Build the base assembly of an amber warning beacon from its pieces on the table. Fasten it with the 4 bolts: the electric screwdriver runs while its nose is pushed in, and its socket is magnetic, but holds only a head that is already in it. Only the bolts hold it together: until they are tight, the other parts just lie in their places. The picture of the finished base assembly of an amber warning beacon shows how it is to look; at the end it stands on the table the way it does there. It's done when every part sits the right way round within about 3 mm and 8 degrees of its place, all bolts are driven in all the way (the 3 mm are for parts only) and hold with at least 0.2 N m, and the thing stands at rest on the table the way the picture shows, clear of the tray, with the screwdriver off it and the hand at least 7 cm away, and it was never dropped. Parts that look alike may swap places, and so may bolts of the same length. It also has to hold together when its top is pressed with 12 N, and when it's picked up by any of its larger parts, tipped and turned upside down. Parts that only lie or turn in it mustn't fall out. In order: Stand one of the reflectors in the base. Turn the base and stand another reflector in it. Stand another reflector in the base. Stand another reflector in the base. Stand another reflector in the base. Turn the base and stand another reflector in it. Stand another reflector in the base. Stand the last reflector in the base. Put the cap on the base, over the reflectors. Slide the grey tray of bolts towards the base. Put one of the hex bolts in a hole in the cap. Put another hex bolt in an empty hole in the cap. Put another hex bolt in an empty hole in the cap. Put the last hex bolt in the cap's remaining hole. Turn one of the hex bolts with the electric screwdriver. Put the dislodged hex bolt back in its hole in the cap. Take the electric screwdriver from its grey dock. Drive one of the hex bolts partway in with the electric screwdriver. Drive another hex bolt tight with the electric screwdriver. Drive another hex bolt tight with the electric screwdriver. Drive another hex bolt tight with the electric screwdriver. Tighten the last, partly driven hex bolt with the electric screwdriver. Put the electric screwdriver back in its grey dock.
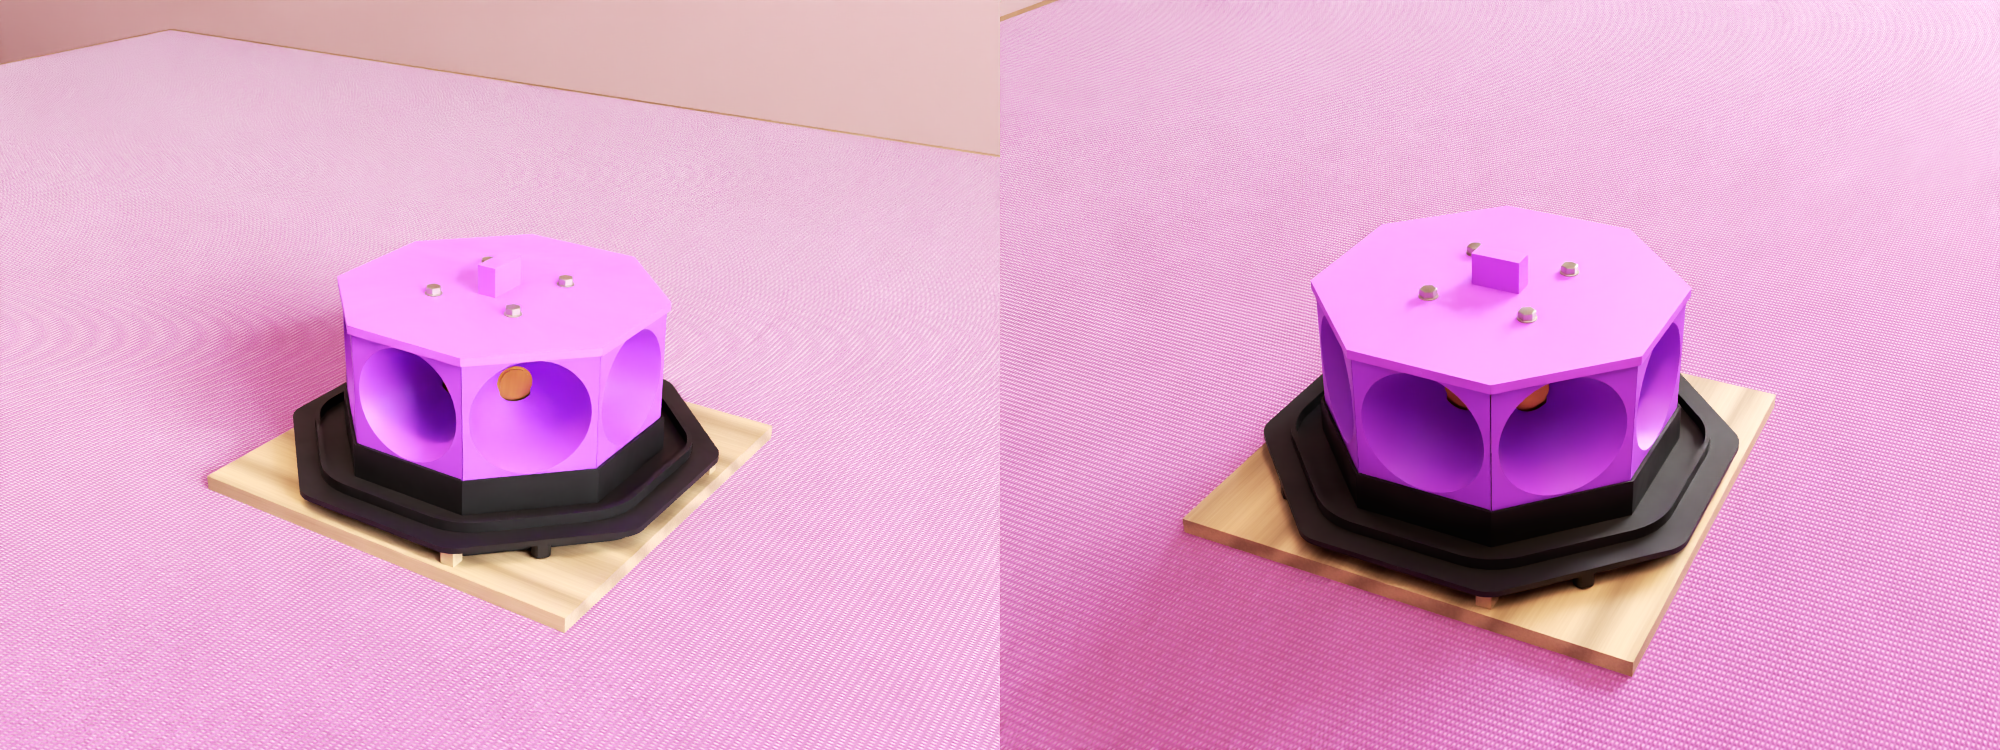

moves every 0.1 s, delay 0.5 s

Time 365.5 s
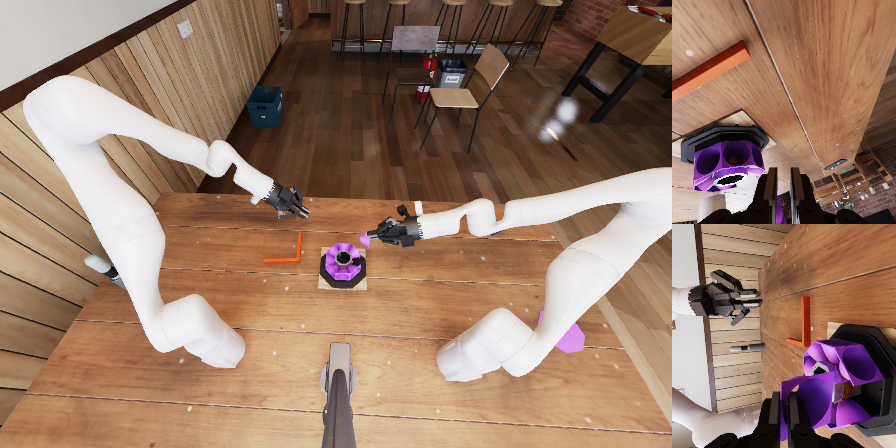C552 R528661367407535505535594498004e664588339 L471664395568573496538470588010e392547352

R489513501500500499500 L470500501505517522500
R493507501 L473500501504516521500
R496503501 L478500501502512517500
L487499502501508511500
L493500501501504506500
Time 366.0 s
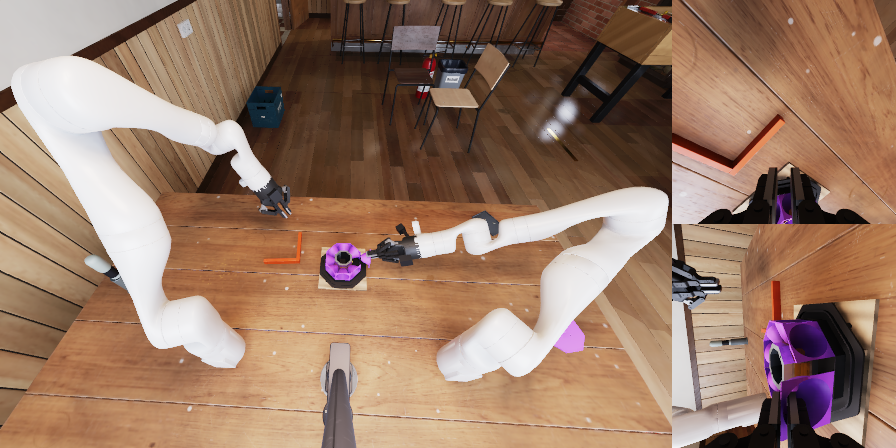C552 R528677360408539504539592498004e668605343 L454664396533595498571477567010e409537341

hold
L500500500500501501500
hold
hold
hold
